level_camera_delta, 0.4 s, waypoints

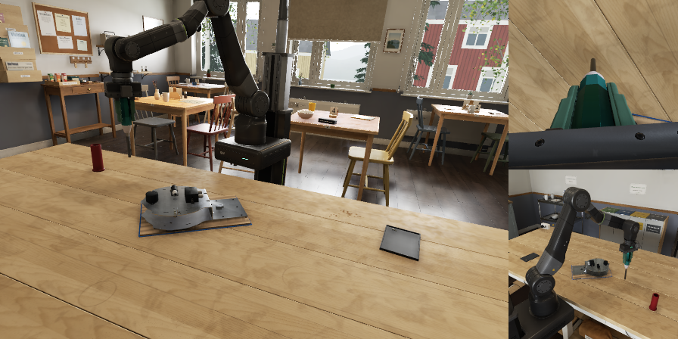R -436 216 1066, 0 100 1, 80 -1 59, 31. Base. Camera 1227, 2 34 94, 100 -5 0

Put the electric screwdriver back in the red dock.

R420490550500512500470 B500501500
